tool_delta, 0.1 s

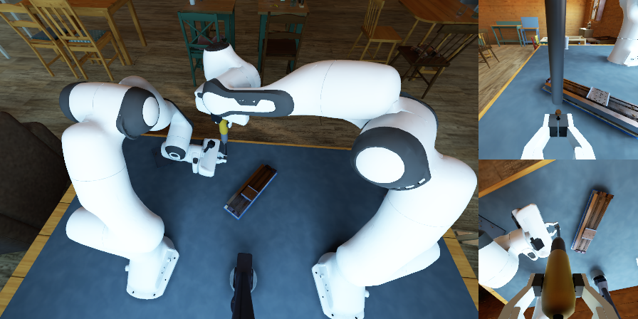R -61 550 576, 0 100 0, 90 0 -43, 34. L -72 785 574, 98 15 -9, -9 0 -100, 2. Camera 904, 0 81 59, 100 0 0

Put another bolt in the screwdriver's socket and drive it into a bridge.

R500500499500500500466 L499500500500500500498
